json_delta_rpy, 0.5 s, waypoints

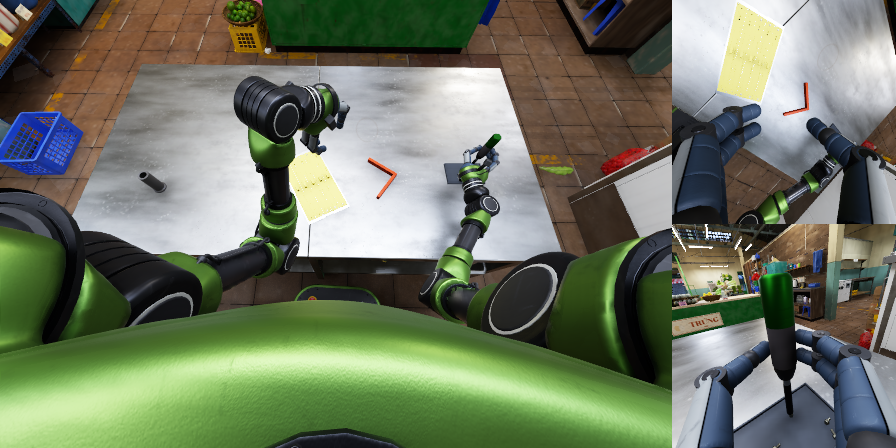R 661 -495 888, 87 -49 0, -49 -87 -1, 23, tips 0 -22 145, 12 19 146, -12 19 146. L 491 42 1129, 35 -13 -93, 65 -68 34, 50, tips 0 34 145, 12 -33 146, -12 -33 146. Base. Camera 90 2 1577, 36 2 -93, 6 -100 0

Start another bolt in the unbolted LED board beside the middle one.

{"right": {"position": {"x": -0.5, "y": -0.9, "z": -2.8}, "rotation": {"roll": 0.0, "pitch": -0.1, "yaw": 0.0}, "grip": 0.06, "thumb": {"thumb_x": 0.0, "thumb_y": 21.9, "thumb_z": -8.9}, "index": {"index_x": 0.0, "index_y": -15.9, "index_z": -6.0}, "middle": {"middle_x": 0.0, "middle_y": -15.7, "middle_z": -6.1}}, "left": {"position": {"x": 0.0, "y": 0.2, "z": 0.0}, "grip": 0.40, "thumb": {"thumb_x": 0.0, "thumb_y": -0.2, "thumb_z": -0.4}, "index": {"index_x": 0.0, "index_y": -0.3, "index_z": 0.0}, "middle": {"middle_x": 0.0, "middle_y": 0.8, "middle_z": 0.2}}}
